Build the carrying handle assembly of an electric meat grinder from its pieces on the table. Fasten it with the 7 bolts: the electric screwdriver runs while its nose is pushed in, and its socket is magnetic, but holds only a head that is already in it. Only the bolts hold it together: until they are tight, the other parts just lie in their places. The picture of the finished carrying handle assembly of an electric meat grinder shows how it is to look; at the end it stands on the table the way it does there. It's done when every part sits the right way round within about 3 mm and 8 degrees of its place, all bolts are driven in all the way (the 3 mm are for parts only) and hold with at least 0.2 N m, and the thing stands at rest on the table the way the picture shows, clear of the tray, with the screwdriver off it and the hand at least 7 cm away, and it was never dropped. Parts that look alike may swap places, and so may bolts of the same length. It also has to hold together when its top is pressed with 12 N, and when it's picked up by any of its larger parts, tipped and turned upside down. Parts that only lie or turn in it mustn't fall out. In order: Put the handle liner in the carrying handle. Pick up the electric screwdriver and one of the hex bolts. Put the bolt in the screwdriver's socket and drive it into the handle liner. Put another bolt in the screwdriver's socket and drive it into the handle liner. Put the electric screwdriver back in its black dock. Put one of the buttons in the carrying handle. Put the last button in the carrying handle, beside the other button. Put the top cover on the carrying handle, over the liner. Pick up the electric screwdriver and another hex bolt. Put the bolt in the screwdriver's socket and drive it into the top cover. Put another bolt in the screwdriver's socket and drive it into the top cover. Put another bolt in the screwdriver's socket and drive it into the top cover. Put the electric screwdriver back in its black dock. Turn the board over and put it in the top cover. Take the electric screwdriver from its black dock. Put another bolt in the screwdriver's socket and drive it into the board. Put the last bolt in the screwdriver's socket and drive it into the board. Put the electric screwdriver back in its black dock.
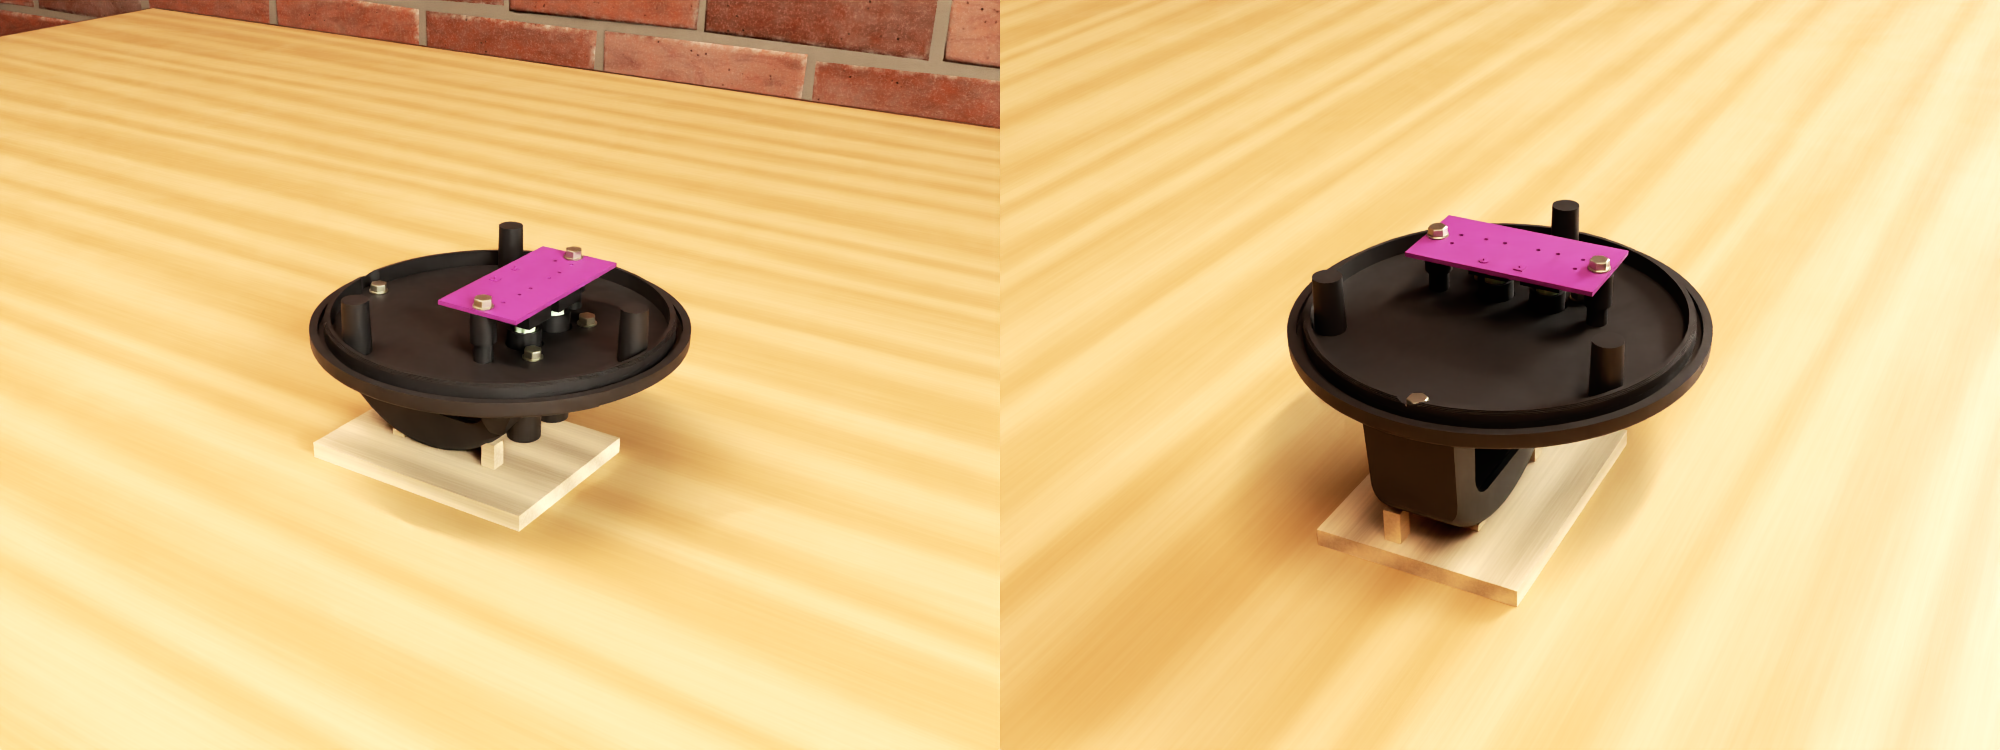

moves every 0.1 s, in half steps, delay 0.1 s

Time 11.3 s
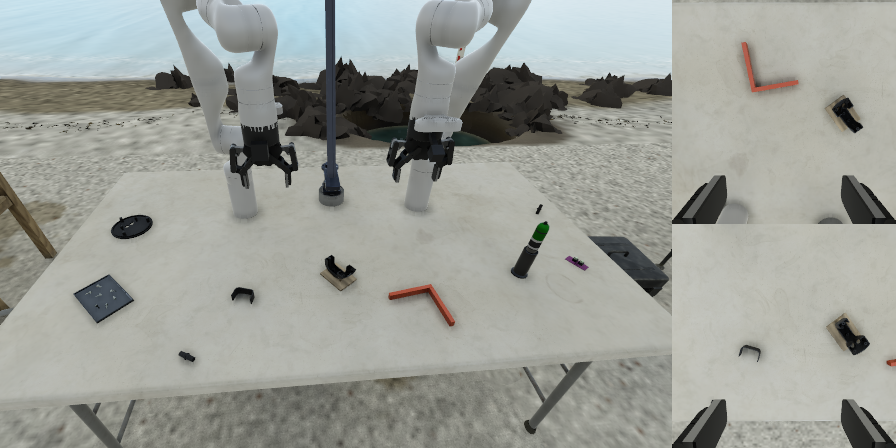C539 R466601414499600503599501513085e415510475 L550600418497600500400497494086e599514479

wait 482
R500500500500500500460
R498506500500504500460
R496512498500510500460
R490524495500522500460
R486536493500532500460
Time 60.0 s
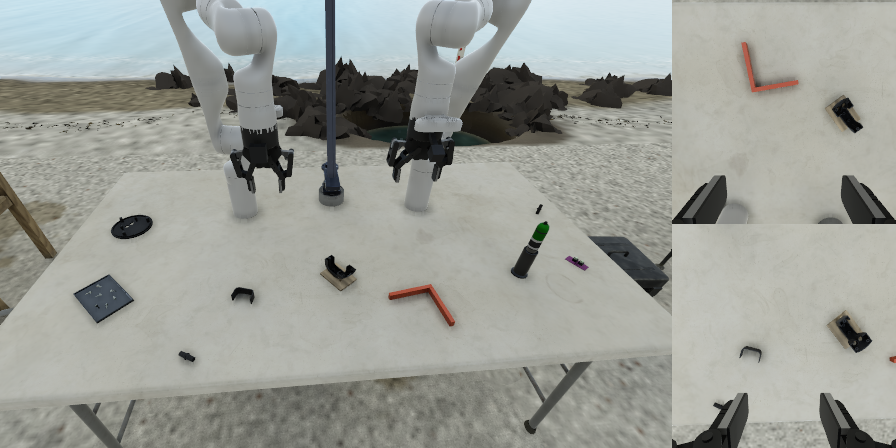C539 R465604413499600503600501504042e415510474 L550600418497600500400497494086e599514479

R481550491500544500500
R477560491500552500500
R475566488498556500500
R475564488498556500500
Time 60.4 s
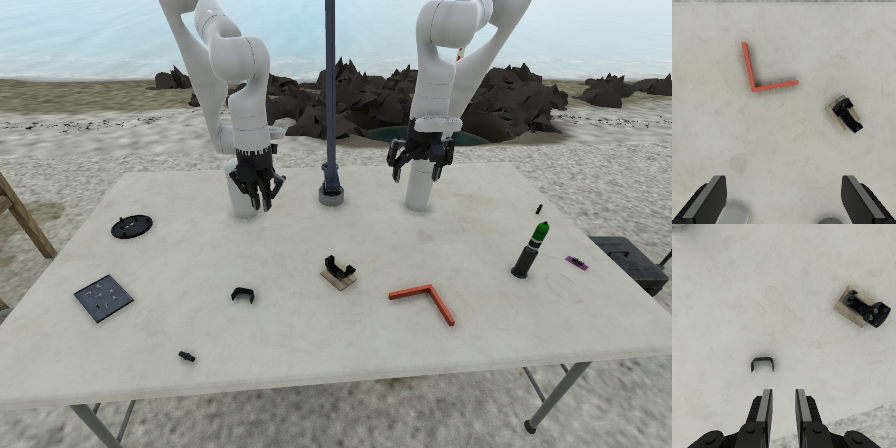C539 R461615410500600503596501473019e415511472 L550600418497600500400497494086e599514480

R475562488498556498500
R475564488498558498500
R475566488500558500500
R475566486500558500500
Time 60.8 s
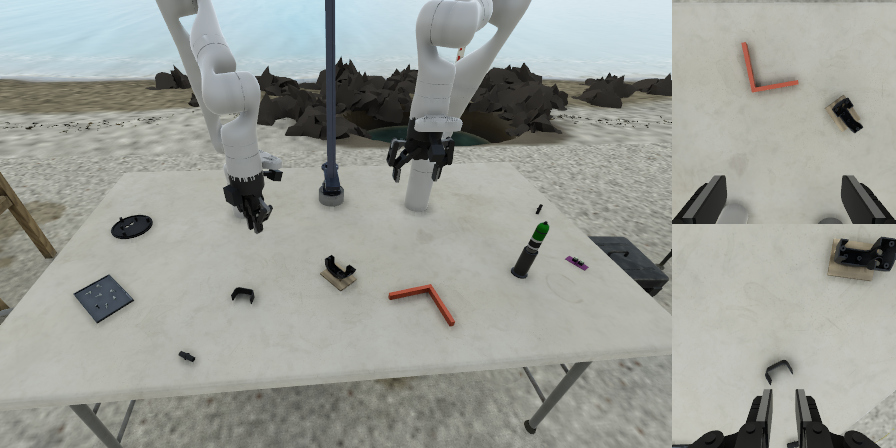C539 R454631405501600503572501431019e416513466 L550600418497600500400497494086e599514480

R475566486498558500500
R475566486498558500500
R475566486498558500500
R475566488498558500500
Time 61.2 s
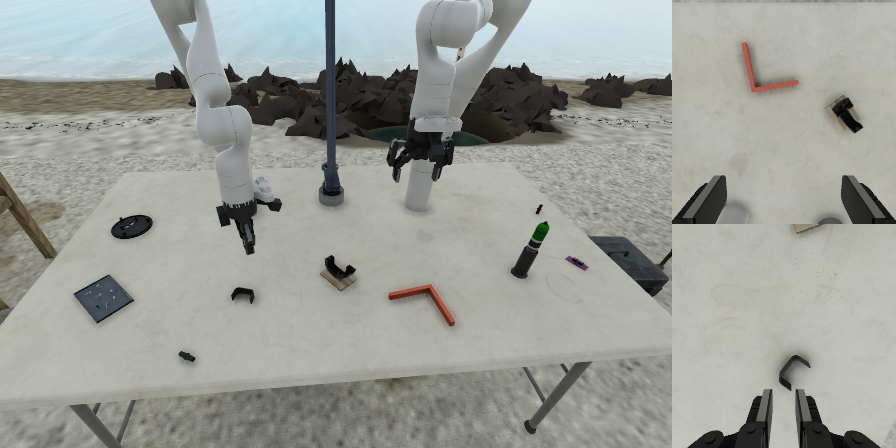C539 R448643402502600502540501408019e417515460 L550600418497600500400497494086e599514480

R473568488498556500500
R475570488498554500500
R479568489498548500500
R485566491498536500500
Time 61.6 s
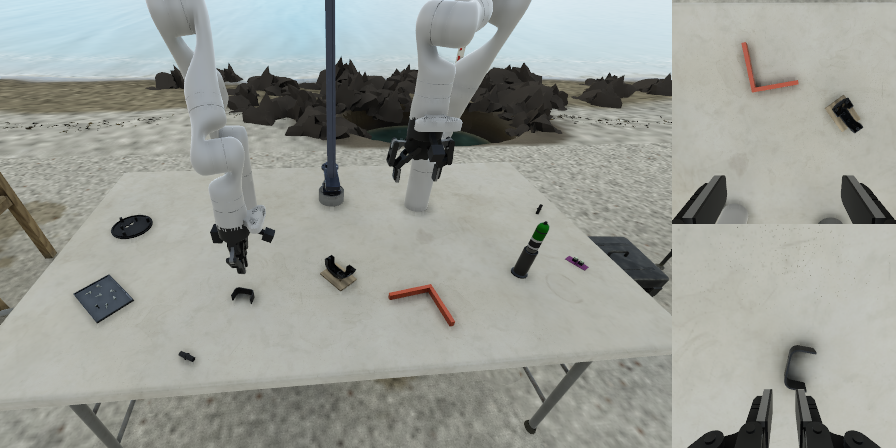C539 R441659398503600501499501400019e420519451 L550600418497600500400497494086e599514480

R490558495498524500500
R494548500498512500500
R500530498498504500500
R502518500
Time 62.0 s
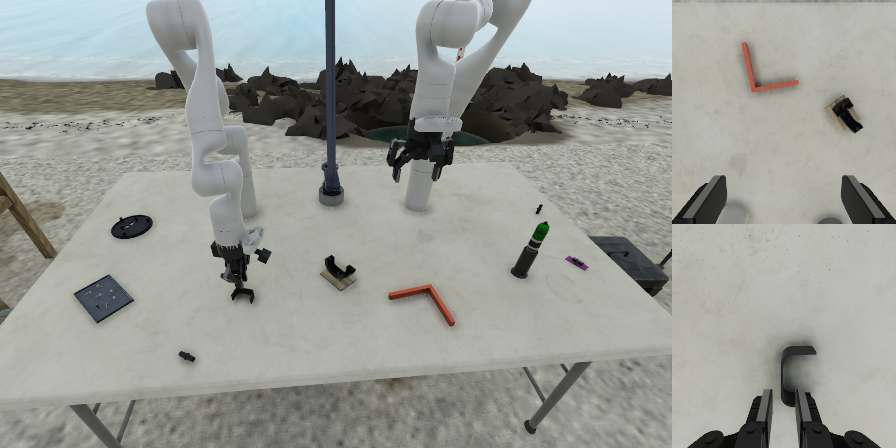C539 R439670397503600500483500401019e422524442 L550600418497600500400497494086e599514480

R500508498
hold
hold
hold
hold
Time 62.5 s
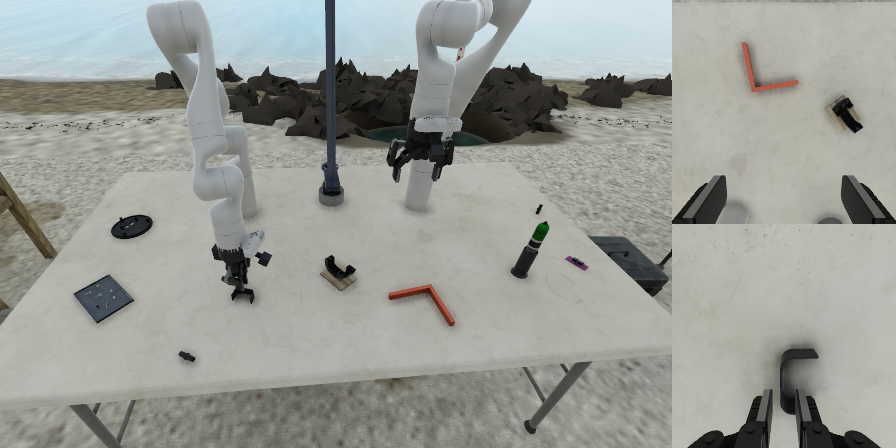C539 R439672397503600499483500401019e423526440 L550600418497600500400497494086e599514479

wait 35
R502504502
R504512502
R504520504
R502524502
R500520500
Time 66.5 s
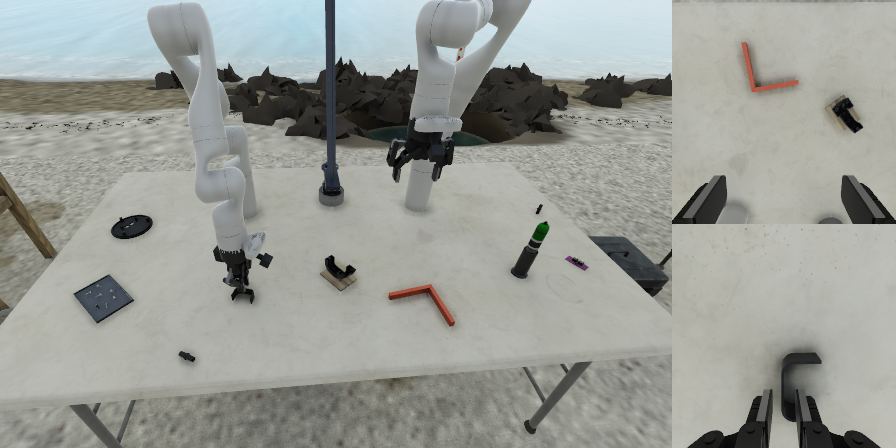C539 R439674398503600499483500401019e424527438 L550600418497600500400497494086e599514479

R500514500
hold
hold
hold
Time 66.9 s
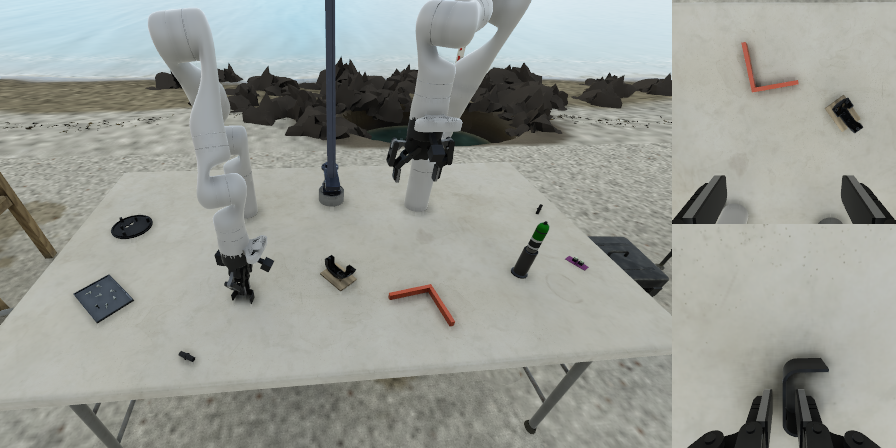C539 R439678398503600499483500401019e425529436 L550600418497600500400497494086e599514479

R500500500500500500481
hold
hold
hold
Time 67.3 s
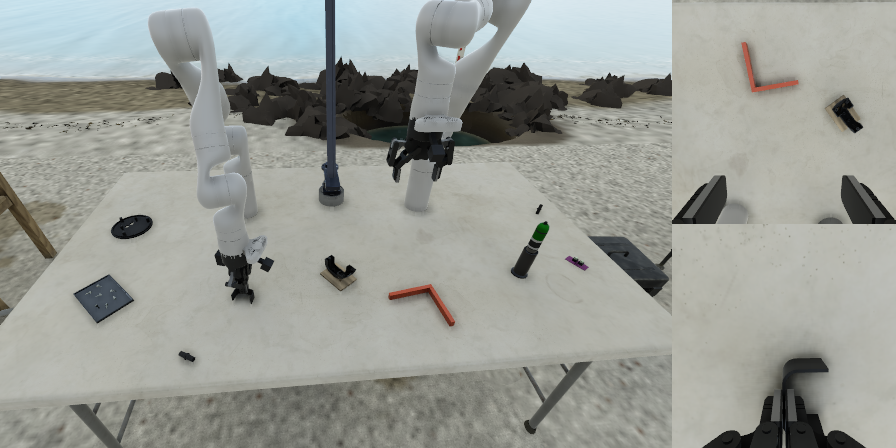C539 R439677398503600499483500401002e425529436 L550600418497600501400497494086e599514479

R500500500
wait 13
R500498500 L498500500500498500460
R500496500 L496502498502494502460
R500488500 L490506495504486504460
R500476500500498500500 L484510493506474506500
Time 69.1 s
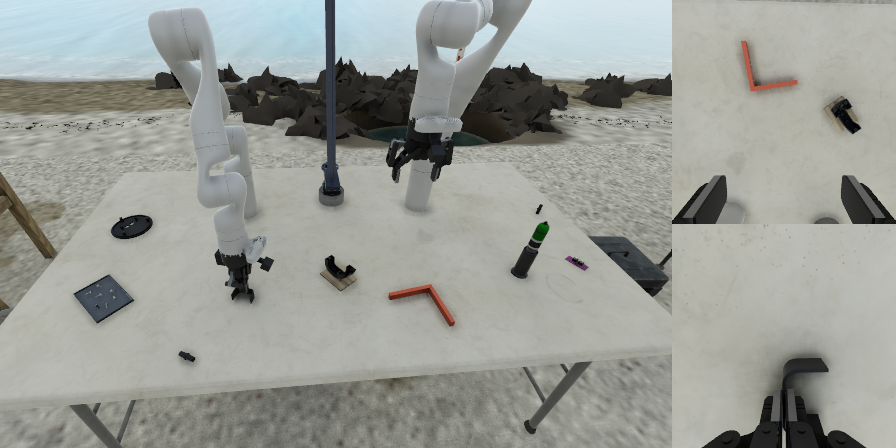C539 R439677398503600499483500401002e425528436 L550600417496600501401496490079e599514479

R502462498498494500500 L474512492507464508460
R504450498496484500500 L469516488511454513472
R508444497492474500500 L465520484515446515500
R512440495486462501500 L461520484517442513500
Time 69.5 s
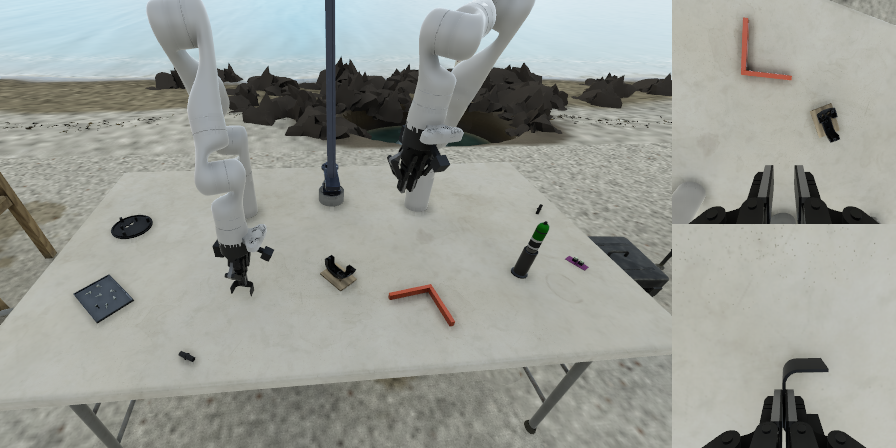C539 R440668397503600497492497400002e423524442 L544604415488599506409491461018e598516474

R518440495484450505500 L461520484519442513500
R520440493480444507500 L461520484521442511500
R523442491477440509500 L463522482523442509500
R522442493477438511500 L459520483525444510500
